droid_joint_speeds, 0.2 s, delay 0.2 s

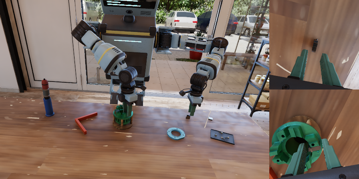R joints 129 -4 -130 77 -62 56 122, 508 30 98, 0 1 -100, 82 57 1, 32. L joints 122 75 -125 115 79 -64 132, 389 408 47, 0 0 -100, -100 0 0, 26. Torso joints 427. Base. Camera 1282 63 609, -90 0 -44, -3 100 5

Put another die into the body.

[0.02, 0.02, -0.01, 0.06, -0.01, -0.02, 0.03, 0.71, 0.00, 0.00, 0.00, 0.00, 0.00, 0.00, 0.00, 0.76, 0.000, 0.000, 0.000, 0.00]
